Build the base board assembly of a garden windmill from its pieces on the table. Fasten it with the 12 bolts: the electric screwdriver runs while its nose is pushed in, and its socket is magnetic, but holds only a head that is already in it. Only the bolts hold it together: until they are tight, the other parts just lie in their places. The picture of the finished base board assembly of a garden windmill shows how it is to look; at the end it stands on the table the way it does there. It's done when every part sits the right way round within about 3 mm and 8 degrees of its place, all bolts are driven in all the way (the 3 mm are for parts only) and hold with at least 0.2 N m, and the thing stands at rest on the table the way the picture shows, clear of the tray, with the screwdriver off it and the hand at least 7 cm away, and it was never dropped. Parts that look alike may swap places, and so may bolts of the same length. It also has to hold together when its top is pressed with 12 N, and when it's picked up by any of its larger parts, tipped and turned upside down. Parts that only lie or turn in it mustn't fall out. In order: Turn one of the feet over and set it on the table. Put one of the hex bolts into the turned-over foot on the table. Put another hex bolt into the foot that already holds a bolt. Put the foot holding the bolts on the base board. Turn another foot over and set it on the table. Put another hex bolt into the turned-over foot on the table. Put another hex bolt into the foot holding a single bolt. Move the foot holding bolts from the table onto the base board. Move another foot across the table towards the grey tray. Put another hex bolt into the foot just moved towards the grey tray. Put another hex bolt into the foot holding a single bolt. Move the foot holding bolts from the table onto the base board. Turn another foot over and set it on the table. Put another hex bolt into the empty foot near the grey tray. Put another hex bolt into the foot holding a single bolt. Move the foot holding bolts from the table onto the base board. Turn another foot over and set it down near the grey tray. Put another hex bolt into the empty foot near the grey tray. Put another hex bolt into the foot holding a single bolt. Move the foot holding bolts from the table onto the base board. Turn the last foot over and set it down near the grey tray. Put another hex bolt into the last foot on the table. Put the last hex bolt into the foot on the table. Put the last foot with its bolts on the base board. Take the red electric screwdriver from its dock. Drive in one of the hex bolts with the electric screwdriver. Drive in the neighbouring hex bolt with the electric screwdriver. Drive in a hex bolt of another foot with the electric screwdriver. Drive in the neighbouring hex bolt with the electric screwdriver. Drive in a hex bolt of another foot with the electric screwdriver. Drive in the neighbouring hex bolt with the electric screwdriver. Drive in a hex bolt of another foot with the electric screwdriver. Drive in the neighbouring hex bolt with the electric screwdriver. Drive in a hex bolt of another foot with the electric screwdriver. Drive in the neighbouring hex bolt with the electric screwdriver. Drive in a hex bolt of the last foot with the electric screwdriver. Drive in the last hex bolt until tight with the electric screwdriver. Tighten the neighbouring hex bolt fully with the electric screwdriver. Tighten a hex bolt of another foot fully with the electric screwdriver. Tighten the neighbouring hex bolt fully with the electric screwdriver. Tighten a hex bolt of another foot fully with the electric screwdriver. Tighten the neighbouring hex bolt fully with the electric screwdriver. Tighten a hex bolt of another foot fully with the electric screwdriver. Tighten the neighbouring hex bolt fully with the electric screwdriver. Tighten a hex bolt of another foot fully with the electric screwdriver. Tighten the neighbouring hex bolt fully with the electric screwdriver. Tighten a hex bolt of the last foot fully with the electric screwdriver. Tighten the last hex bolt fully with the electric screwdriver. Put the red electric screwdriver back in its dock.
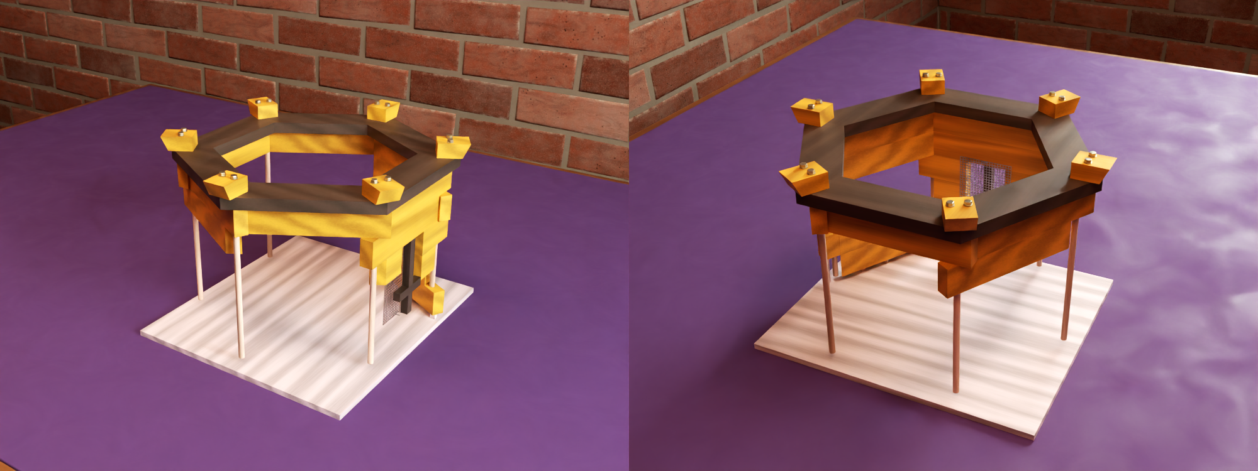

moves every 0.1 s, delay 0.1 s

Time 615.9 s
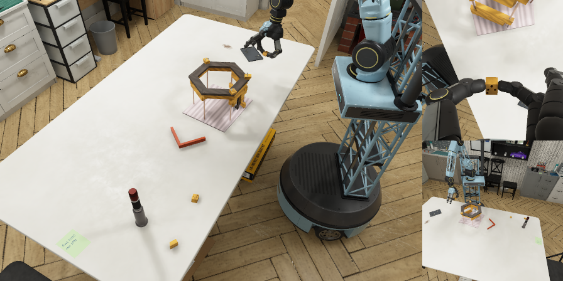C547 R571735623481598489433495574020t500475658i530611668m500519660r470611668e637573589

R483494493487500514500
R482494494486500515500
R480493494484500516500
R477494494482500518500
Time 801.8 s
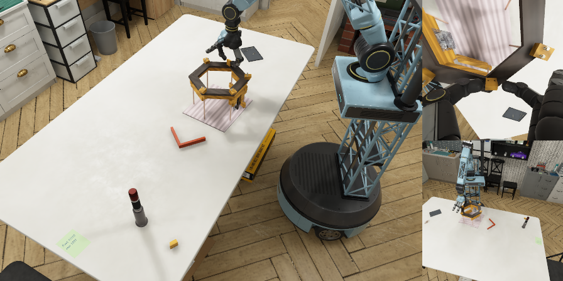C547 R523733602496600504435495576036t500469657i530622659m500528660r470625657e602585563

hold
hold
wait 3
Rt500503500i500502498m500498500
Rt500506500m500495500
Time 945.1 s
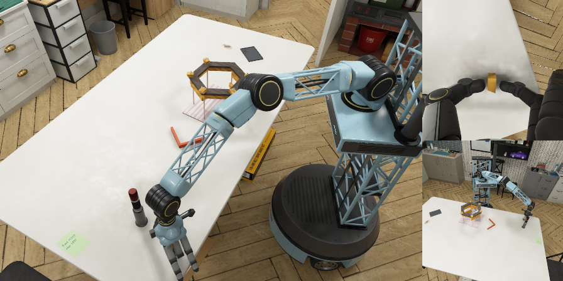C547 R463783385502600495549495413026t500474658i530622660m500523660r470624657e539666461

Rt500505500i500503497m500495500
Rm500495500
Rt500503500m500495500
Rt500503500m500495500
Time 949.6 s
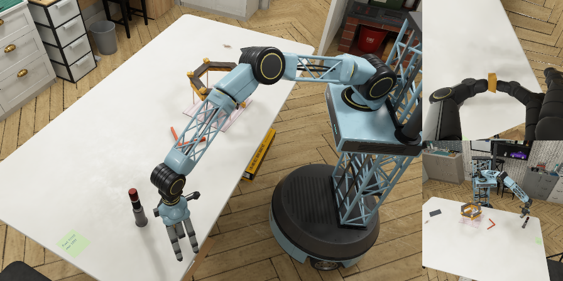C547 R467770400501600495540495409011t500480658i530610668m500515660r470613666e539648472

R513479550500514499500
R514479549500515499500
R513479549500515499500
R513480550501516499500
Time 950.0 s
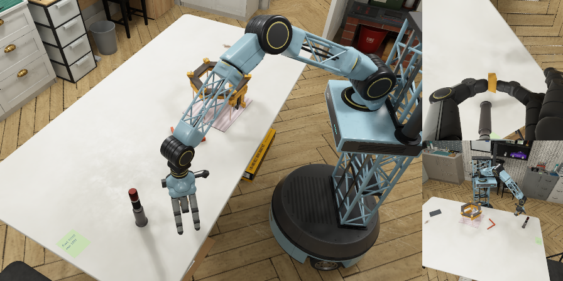C547 R474760423500600494518494402011t500480658i530610668m500515660r470613666e546625489

R513479550501517499500
R512478549500517499500
R512478550500518499500
R514480550500519499500e523472526
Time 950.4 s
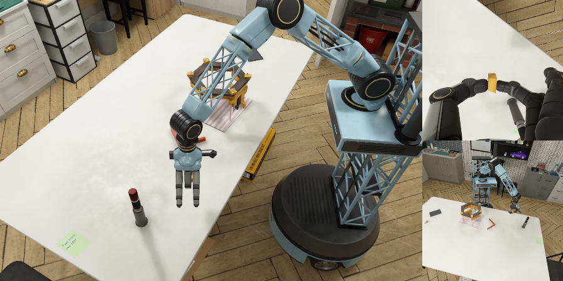C547 R479753441499600494496494400011t500480658i530610668m500515660r470613666e552614497

R515481548500519499500
R514481549500520499500
R513480548501521499500
R514481547501521499500
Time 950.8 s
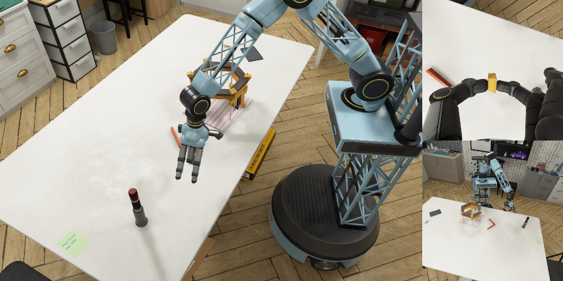C547 R485745462497600494467494406011t500480658i530610668m500515660r470613666e562602507

R515481547500521499500
R514481550500521499500
R513481550500521499500
R512481548501522499500
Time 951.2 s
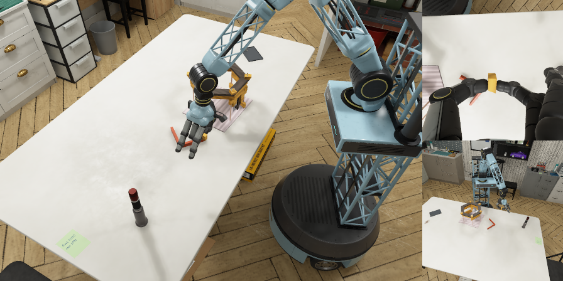C547 R492736484496600495437494423011t500480658i530610668m500515660r470613666e576589515

R512481548501522499500
R512481548500522500500
R512481549500522500500
R511480550500522499500
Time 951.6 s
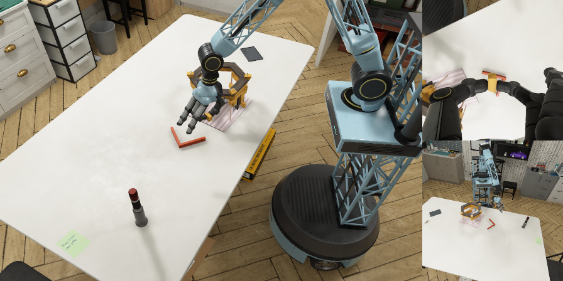C547 R496729502495600496417493444011t500480658i530610668m500515660r470613666e585584518

R513480549501522499500
R514480549501522500500
R515479548500522500500
R514480549500522499500
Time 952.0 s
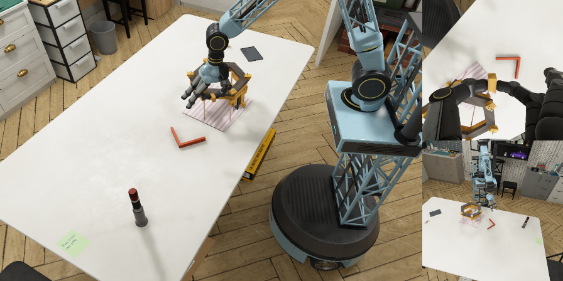C547 R502720523494600498404494473011t500480658i530610668m500515660r470613666e595578521

R513481550500522499500
R513482549501521499500
R514481549501521500500
R513480548501521500500
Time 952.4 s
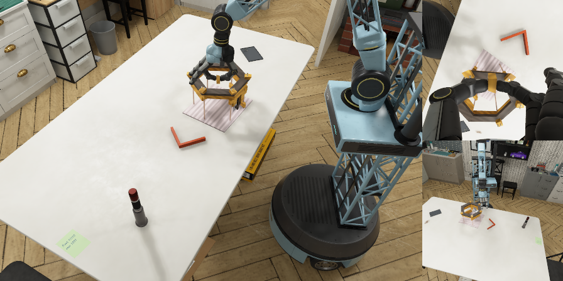C547 R508712543494600500400494505011t500480658i530610668m500515660r470613666e603575524

R512480549500520500500
R512481549500519499500
R512482550500519499500
R513481549501519500500
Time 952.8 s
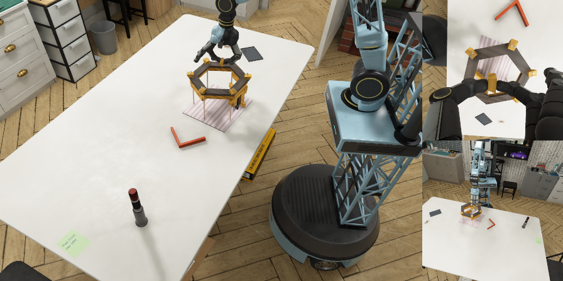C547 R514704564494600501406494534011t500480658i530610668m500515660r470613666e608573526

R514482548501518500500
R514483548501517500500
R513488550500516499500
R513495551500516499500
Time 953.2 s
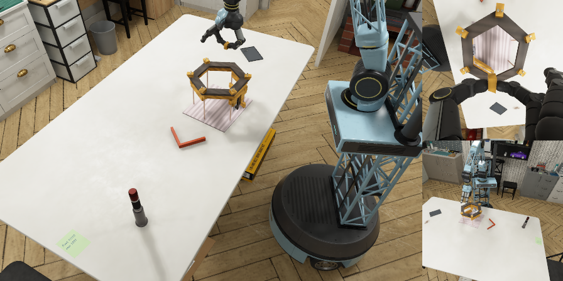C547 R520696584495600503418494557011t500480658i530610668m500515660r470613666e611572529

R512511546500515500500
R511529537501514500500
R507543524501513500500
R503550513501512500500
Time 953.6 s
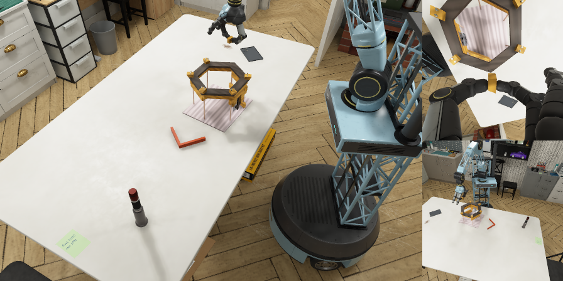C547 R525703602496600504432495573011t500480658i530610668m500515660r470613666e607575536

R501549504501510500500
R499545500501508500500
R500536500501505501500
R501526501
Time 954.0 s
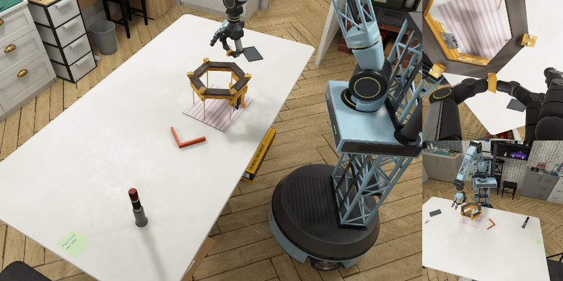C547 R525723604497600505443495582011t500480658i530610668m500515660r470613666e597582541

R501513500500501501500
R501505499
R500501499500500500500
hold
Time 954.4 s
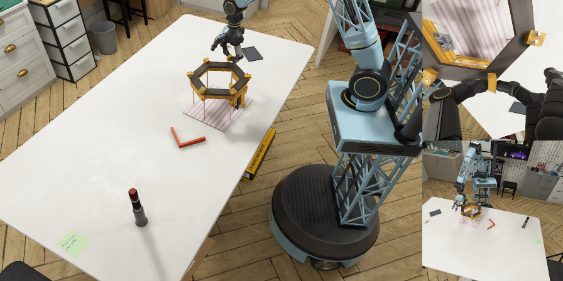C547 R526728605497600505445494583011t500480658i530610668m500515660r470613666e594584543

R500500500
hold
hold
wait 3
R500504500501500500500
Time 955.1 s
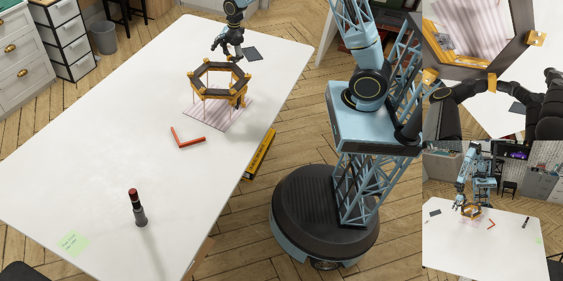C547 R526728605497600505444494583011t500480658i530610668m500515660r470613666e594584543

R501509500
R501511500502500501500
R501509500
R500507500
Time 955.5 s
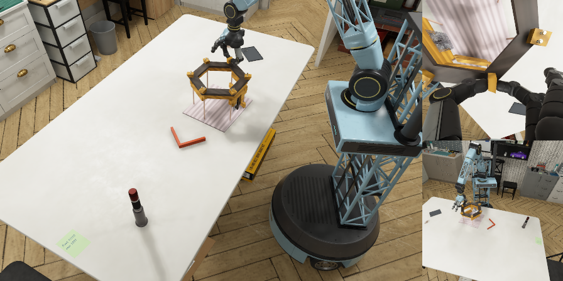C547 R526732605496600507445492583011t500480658i530610668m500515660r470613666e592585543

R500505500501500500500
R500504500
R501502499
hold
